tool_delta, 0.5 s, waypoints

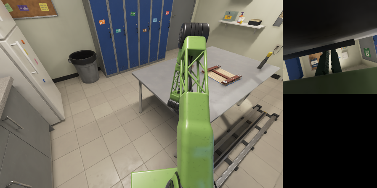R 408 737 744, 63 44 64, -71 0 71, 9. Base. Head -5 42. Camera 748, 0 67 74, 100 0 0

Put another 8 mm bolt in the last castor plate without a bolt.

R490499493498500499521 B500500500 E501500
